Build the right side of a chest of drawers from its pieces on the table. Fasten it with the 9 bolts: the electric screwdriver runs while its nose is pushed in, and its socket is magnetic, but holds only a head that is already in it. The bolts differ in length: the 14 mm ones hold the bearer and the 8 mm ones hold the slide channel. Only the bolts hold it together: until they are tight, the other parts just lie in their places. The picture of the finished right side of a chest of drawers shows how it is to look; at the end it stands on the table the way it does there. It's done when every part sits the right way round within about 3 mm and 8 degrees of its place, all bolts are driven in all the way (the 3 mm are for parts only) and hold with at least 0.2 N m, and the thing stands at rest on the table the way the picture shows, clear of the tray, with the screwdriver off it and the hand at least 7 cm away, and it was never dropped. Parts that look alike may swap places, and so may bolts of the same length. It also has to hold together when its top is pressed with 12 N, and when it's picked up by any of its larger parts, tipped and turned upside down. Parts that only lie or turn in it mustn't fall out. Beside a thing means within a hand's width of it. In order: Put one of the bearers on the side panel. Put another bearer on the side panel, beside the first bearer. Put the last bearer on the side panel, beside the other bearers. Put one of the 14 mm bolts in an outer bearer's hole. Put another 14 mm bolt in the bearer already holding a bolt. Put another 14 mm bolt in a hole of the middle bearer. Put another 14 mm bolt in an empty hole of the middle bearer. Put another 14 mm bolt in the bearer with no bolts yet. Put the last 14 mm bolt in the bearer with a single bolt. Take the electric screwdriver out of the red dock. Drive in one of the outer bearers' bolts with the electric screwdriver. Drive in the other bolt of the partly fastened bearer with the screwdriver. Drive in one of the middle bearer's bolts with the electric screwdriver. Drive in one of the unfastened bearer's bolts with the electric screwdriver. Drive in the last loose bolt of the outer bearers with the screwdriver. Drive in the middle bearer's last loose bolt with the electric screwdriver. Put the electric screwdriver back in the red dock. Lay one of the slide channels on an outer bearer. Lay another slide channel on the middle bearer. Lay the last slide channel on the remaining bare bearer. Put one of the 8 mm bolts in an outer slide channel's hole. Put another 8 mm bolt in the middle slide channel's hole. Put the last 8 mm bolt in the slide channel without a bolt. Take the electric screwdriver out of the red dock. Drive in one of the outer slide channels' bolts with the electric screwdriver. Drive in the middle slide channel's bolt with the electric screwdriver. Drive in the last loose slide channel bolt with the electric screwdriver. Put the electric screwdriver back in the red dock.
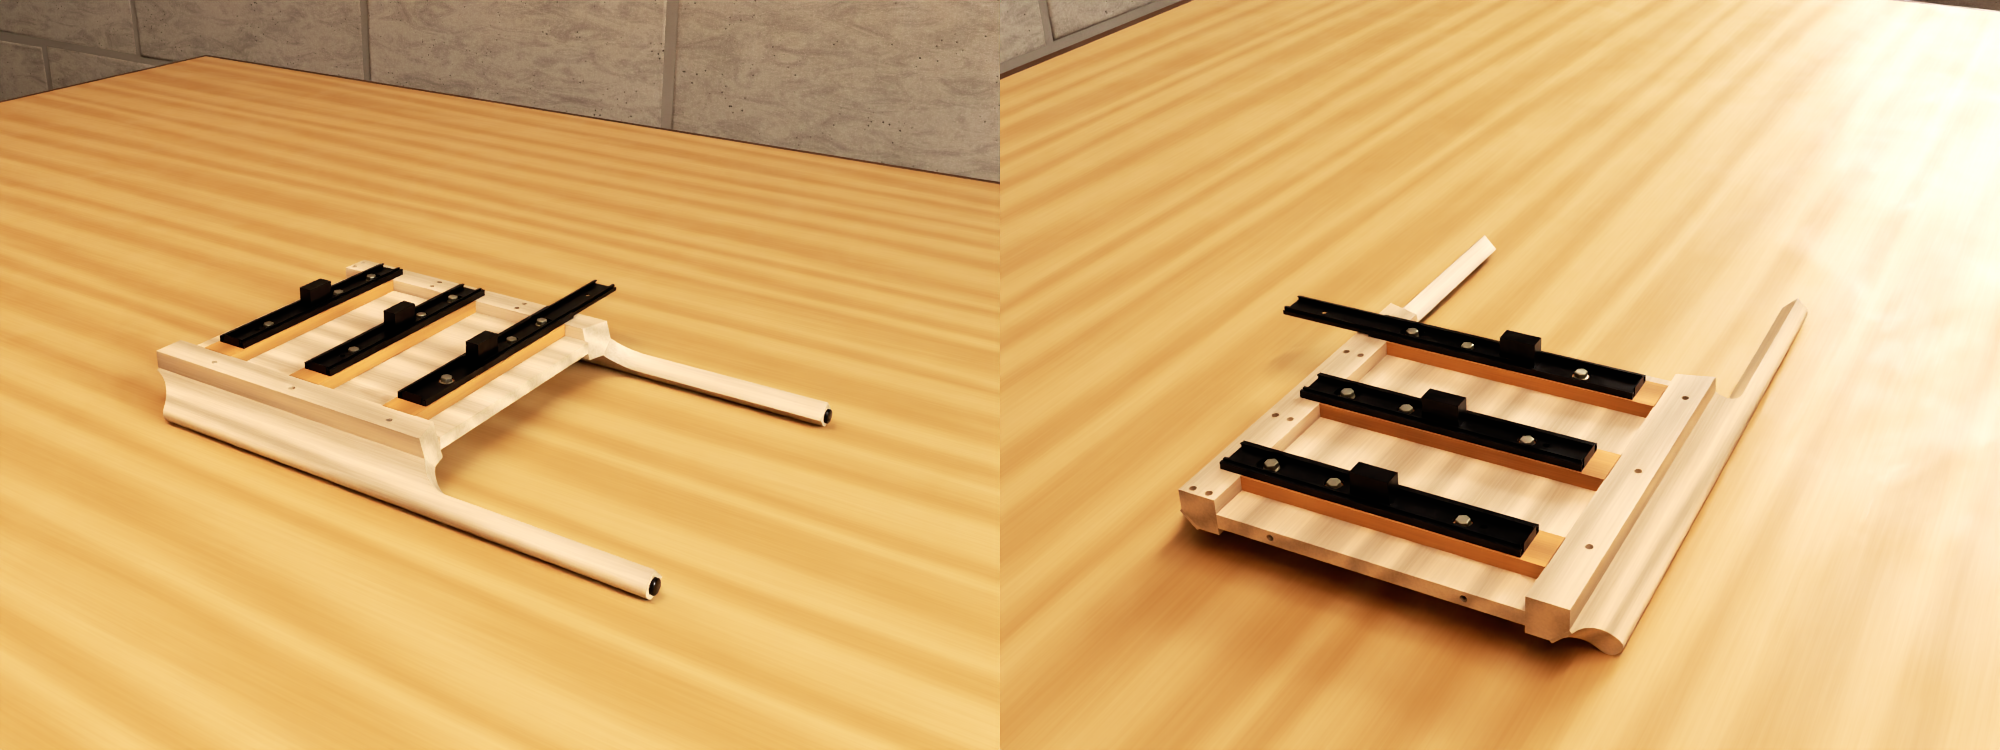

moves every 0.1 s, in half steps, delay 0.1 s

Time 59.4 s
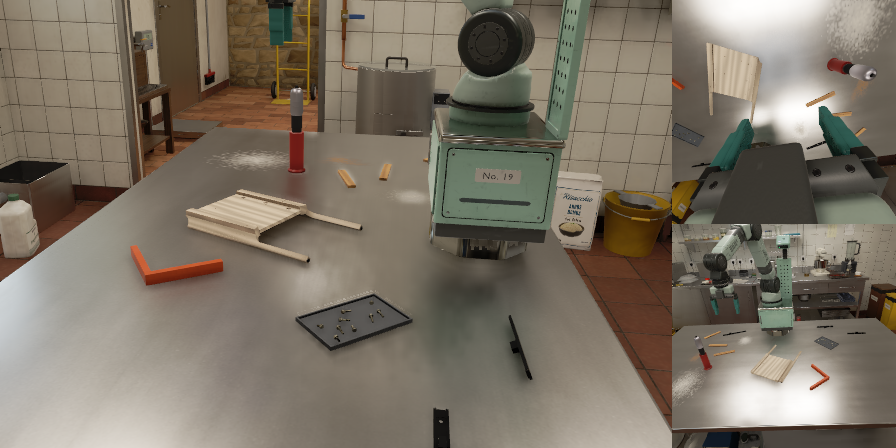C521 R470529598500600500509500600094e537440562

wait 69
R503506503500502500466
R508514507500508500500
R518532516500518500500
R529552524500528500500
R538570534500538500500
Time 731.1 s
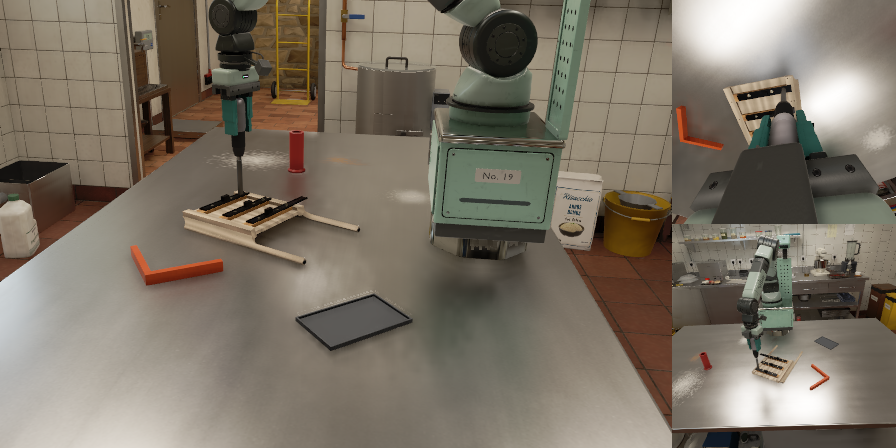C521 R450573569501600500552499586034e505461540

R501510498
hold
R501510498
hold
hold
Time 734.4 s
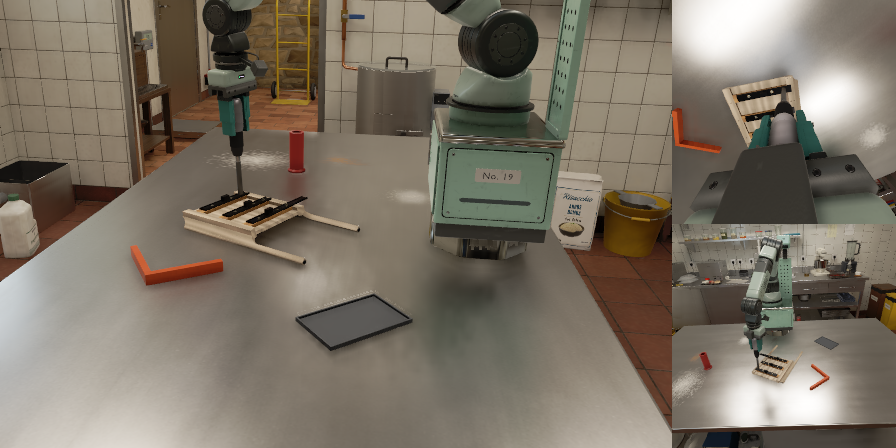C521 R449572566504600507551492585034e504463535

R483506472520500488500
R482508469520500487500
R482508469520500487500
R483510472518500488500
R483512472518500488500
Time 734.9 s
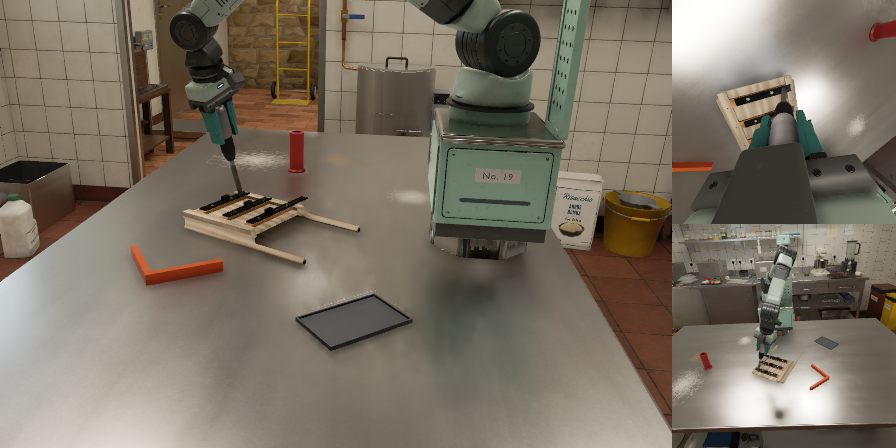C521 R445574559517595528549467581034e499474520

R485514473520498488500
R484514474517500490500
R487510480514500491500
R491502486509500495500
R495490491
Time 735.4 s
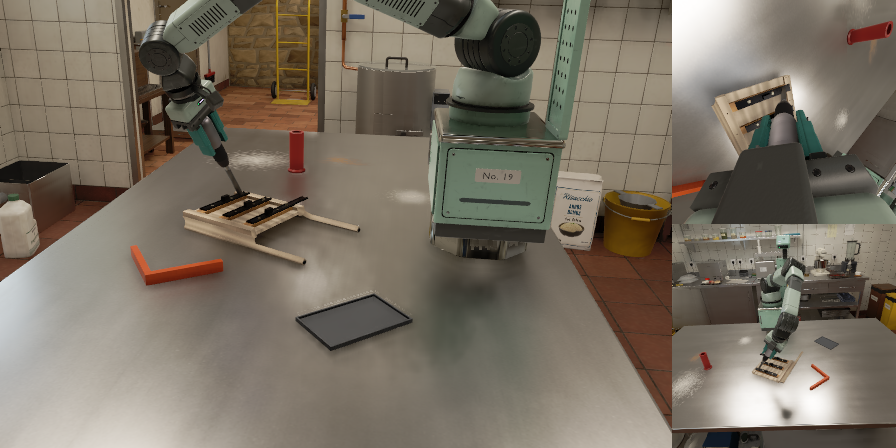C521 R441577553528585545544447573034e495489511

R504478500491500505500e511472500
R519468507486500509500
R540462518473500515500
R560460528461500523500
R571468539453500527500
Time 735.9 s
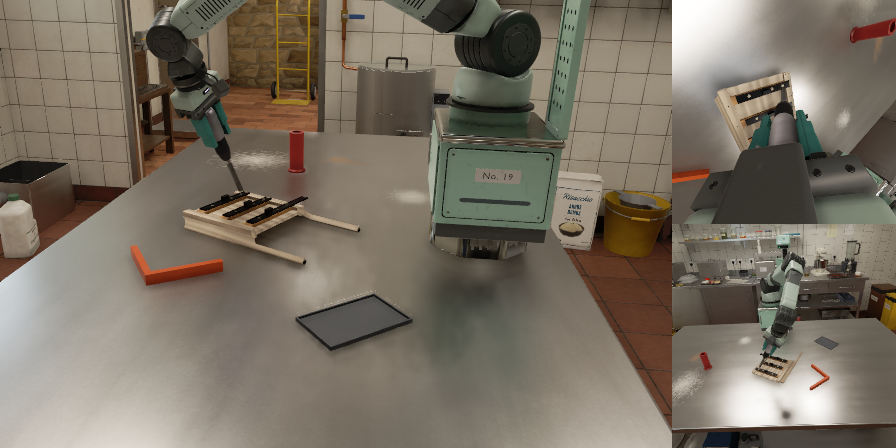C521 R444572553522590536546457578034e499478512

R573480539453500527500
R558492534461502521500
R537500521475502514500
R519502512487500506500
hold
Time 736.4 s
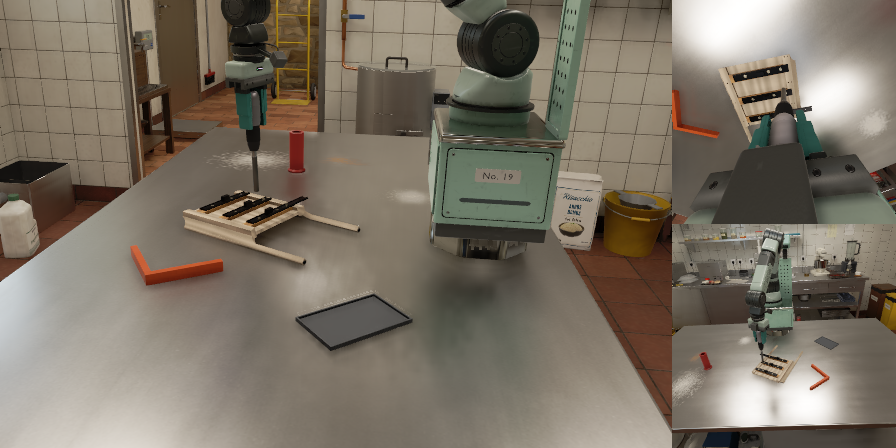C521 R460568562502600501552498586034e513454534

hold
hold
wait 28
R503500499
R505500498
R509502495
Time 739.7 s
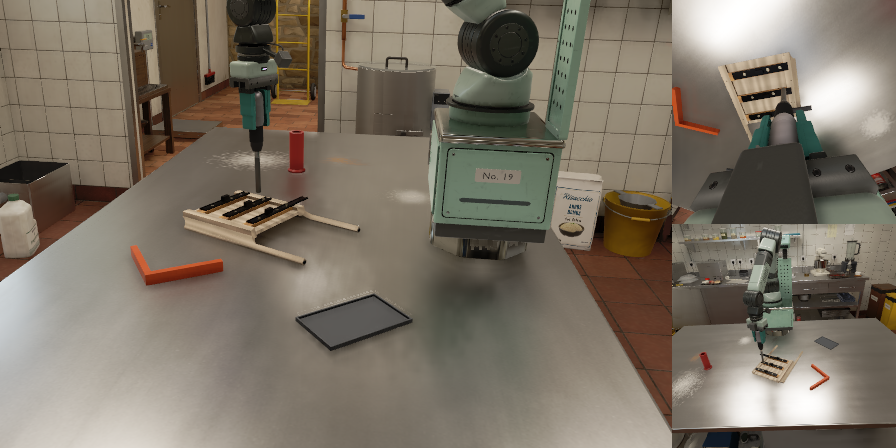C521 R461568562502600499551500586034e513453536

R509502495
R509502495
R506504496
R505506498
R503508499
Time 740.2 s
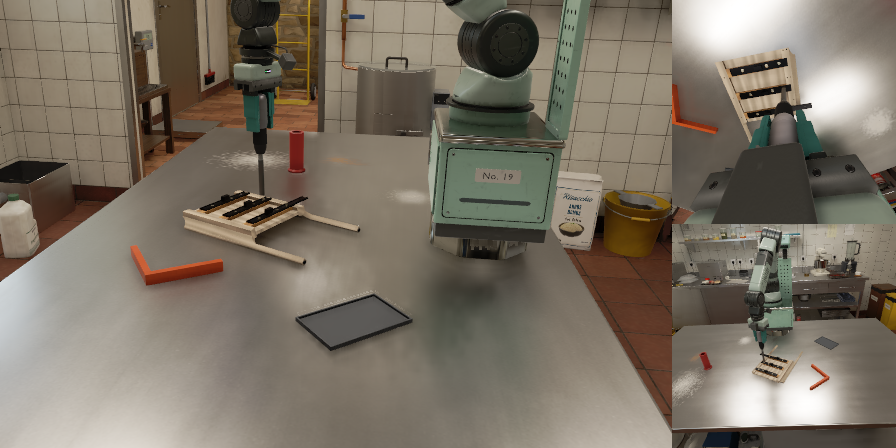C521 R463569561502600499551500586034e514453536

R500508500
R500508500
R500506500
R503508499
R503510499
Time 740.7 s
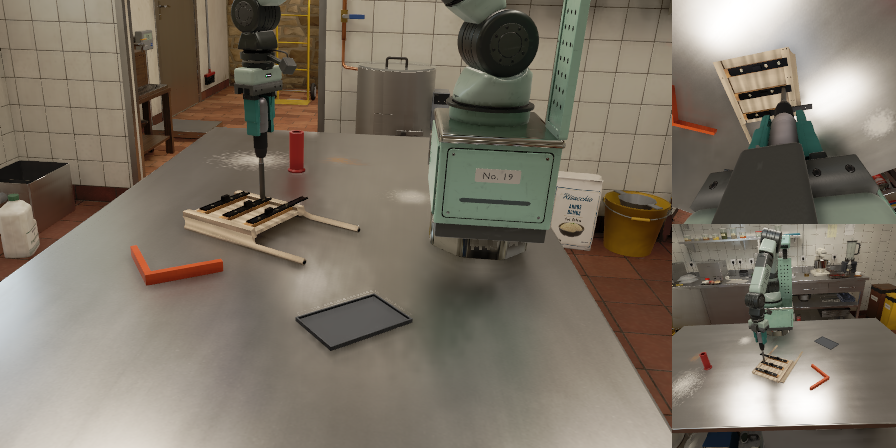C521 R463571561502600499551500586034e513454536

R502512501
R500512500
R501512498
R499512497
R500510500
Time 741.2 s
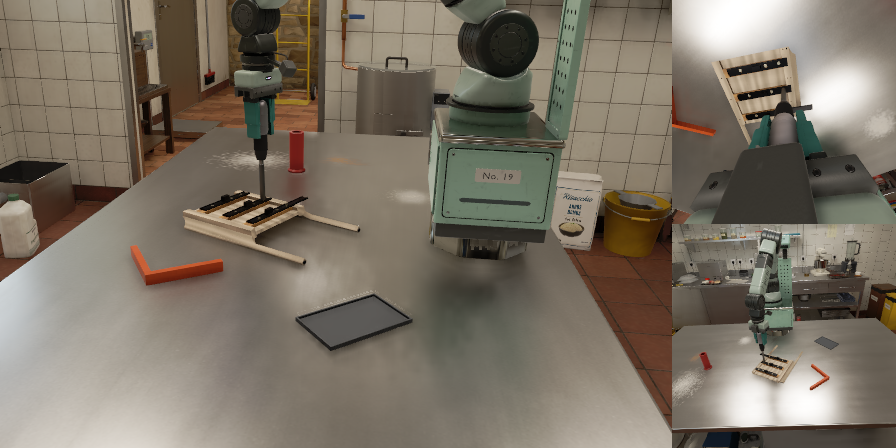C521 R463572561502600499551500586034e512454536

R500510500
hold
R501510498
hold
R501510498
